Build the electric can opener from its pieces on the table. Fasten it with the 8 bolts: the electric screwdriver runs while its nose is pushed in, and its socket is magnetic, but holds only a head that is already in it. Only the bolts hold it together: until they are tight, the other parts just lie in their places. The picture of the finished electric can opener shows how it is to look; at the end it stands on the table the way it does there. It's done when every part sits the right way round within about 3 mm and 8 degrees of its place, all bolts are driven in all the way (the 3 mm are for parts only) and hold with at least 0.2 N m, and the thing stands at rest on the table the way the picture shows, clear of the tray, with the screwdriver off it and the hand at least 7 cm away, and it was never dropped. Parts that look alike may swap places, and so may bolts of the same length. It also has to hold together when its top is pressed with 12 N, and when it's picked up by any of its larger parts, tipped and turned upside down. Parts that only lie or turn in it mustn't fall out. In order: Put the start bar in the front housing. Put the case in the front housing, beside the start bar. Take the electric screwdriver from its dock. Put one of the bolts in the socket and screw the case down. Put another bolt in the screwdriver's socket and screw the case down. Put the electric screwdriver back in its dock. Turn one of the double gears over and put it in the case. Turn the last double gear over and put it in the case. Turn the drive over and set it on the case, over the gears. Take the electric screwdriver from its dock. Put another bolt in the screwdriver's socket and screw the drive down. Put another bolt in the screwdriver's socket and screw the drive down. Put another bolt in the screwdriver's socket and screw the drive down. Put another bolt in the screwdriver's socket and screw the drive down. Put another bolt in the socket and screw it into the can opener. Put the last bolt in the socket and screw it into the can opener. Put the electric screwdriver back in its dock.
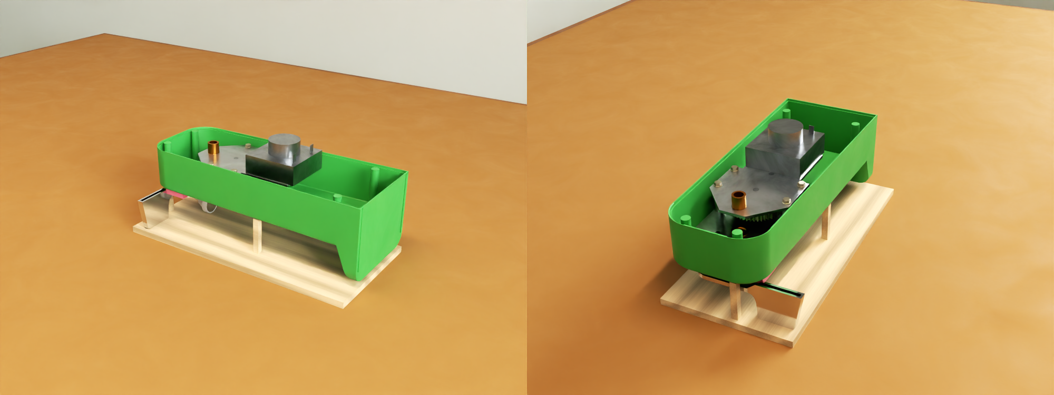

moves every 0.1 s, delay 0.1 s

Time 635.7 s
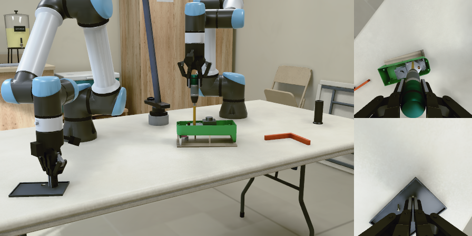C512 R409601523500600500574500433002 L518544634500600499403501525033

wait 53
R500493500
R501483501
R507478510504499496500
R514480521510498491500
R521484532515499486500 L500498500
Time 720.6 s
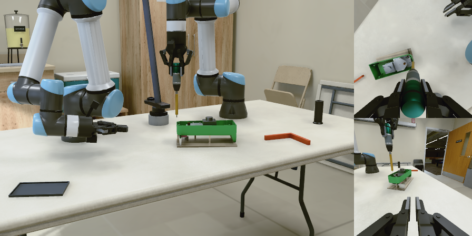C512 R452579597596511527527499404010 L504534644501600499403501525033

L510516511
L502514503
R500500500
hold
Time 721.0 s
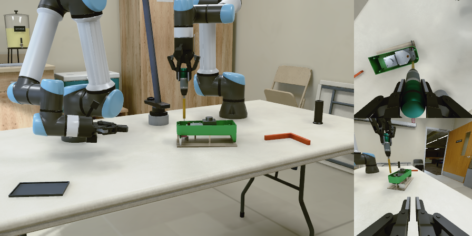C512 R452579597596511527527499404010 L508540649501600500403501525033

L500499500
hold
hold
hold
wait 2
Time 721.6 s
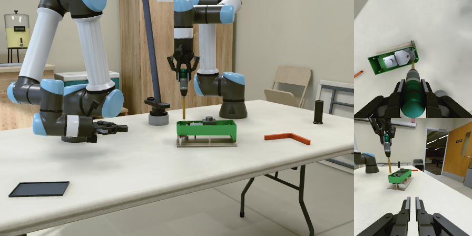C512 R452579597596512527527499404010 L508540649501600500403501525033

hold
hold
hold
hold
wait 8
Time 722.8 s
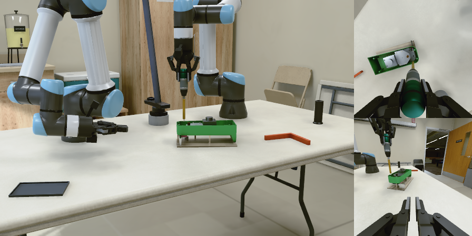C512 R452579597596512527527499404010 L508540649501600500403501525033

hold
hold
hold
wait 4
L500501500
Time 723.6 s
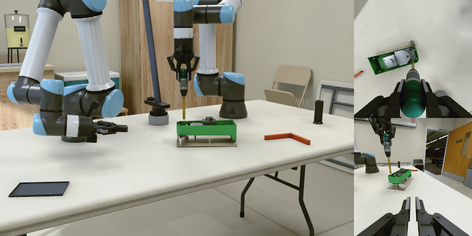C512 R452579597596512527527499404010 L508540649501600500403501525033

L500506500
L499511501
L499513501
L500512500
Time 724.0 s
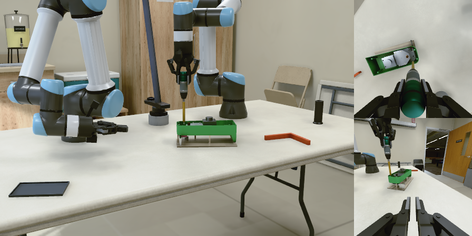C512 R452579597596512527527499404010 L508544649501600500403501525033

L501509500
L500505500
L500503500
L500502500
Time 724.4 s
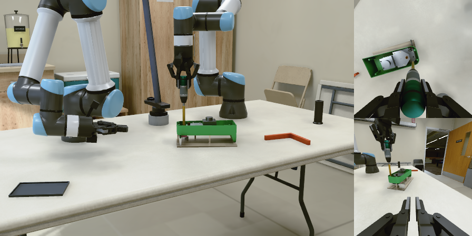C512 R452579597596512527527499404010 L508547649501600500403501525033

L500501500
L500501500
hold
hold
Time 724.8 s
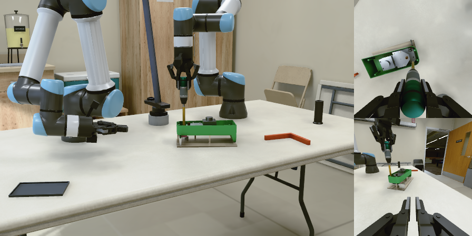C512 R452579597596512527527499404010 L508548649501600500403501525033

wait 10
L500501500
L500503500
L500503500
L500503500
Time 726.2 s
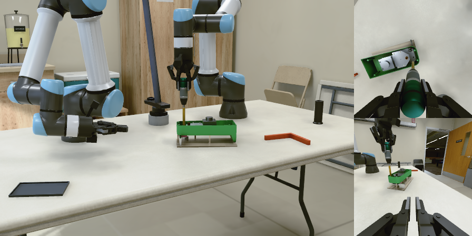C512 R452579597596512527527499404010 L508549649501600500403501525033

L500504500
L500506501
L500506501
hold
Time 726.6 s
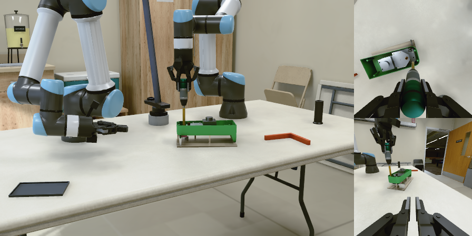C512 R452579597596512527527499404010 L508550649501600499403502525033

L500504500
hold
hold
hold
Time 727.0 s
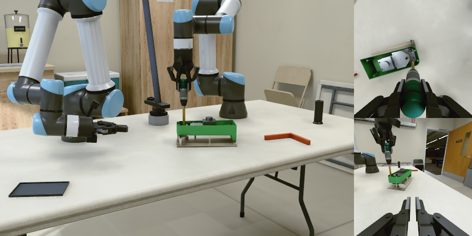C512 R452579597596512527527499404010 L508550649501600500403501525033

L500505500
hold
hold
L500504501
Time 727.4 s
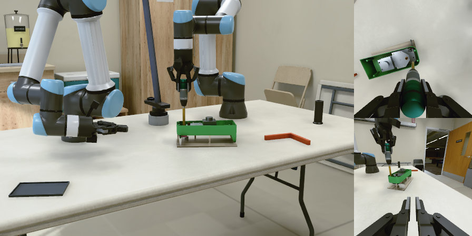C512 R452579597596512527527499404010 L508550649501600500403501525033

hold
hold
L500505500
hold
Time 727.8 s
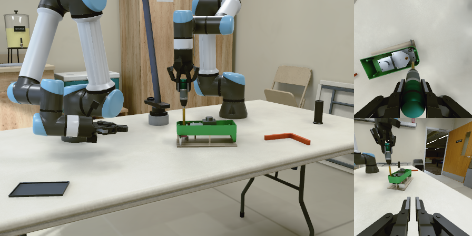C512 R452579597596512527527499404010 L508550649502600500403502525033

hold
hold
hold
hold
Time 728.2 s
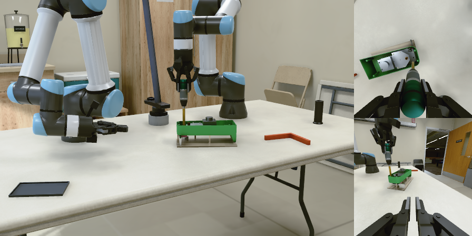C512 R452579597596512527527499404010 L508550649501600500403502525033

L500505500
hold
hold
L500505501
